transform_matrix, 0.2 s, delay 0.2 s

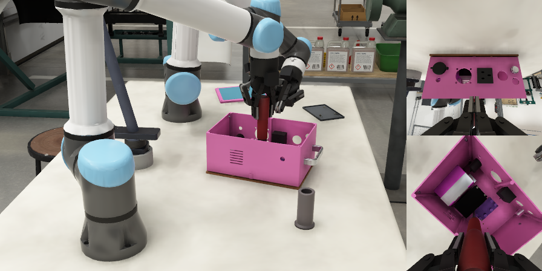R 376 -33 196, 0 0 -100, 86 50 0, 37. L 420 178 136, -23 -86 -45, 97 -26 0, 2. Camera 427 -1422 690, -14 91 -38, 99 15 -2
right matrix: -0.503 0.864 -0.004 0.376 0.864 0.503 0.000 -0.033 0.002 -0.003 -1.000 0.196; gripper: 0.037
left matrix: 0.119 0.966 -0.229 0.420 0.438 -0.258 -0.861 0.178 -0.891 0.002 -0.454 0.136; gripper: 0.002

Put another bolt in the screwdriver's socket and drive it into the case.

right matrix: -0.498 0.867 -0.002 0.375 0.867 0.498 0.003 -0.033 0.003 -0.001 -1.000 0.196; gripper: 0.027
left gripper: 0.000
